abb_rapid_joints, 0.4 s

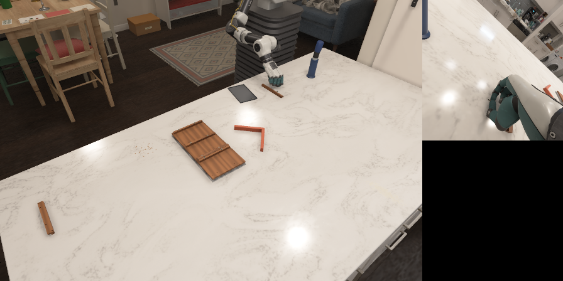R joints 14 41 90 40 -59 3, 518 -472 -4, 5 0 -100, 100 -3 5, 0, tips 18 39 105, 20 52 107, 7 43 67, -10 41 59, -21 40 54. Torso joints 276. Base. Camera 1414 -1541 832, -60 43 -67, 59 81 -1
MoveAbsJ [13.6,41.4,90.4,39.6,-58.7,2.6], vmax, fine, tool0;
g_MoveTo 0.0;
Set_thumb [17.9,39.3,105.4];
Set_index [19.8,52.1,107.3];
Set_middle [6.7,43.3,67.4];
Set_ring [-10.0,41.2,59.5];
Set_little [-21.4,40.4,54.0];
Set_torso [276.1];
Set_base [0.0,0.0,0.0];

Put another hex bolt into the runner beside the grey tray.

MoveAbsJ [13.4,41.7,90.7,39.8,-58.8,2.8], vmax, fine, tool0;
g_MoveTo 0.3;
Set_thumb [18.0,41.0,104.7];
Set_index [19.8,51.1,107.3];
Set_middle [6.7,43.8,66.8];
Set_ring [-10.1,40.9,59.8];
Set_little [-21.6,40.4,54.5];
Set_base [0.0,-0.1,0.0];
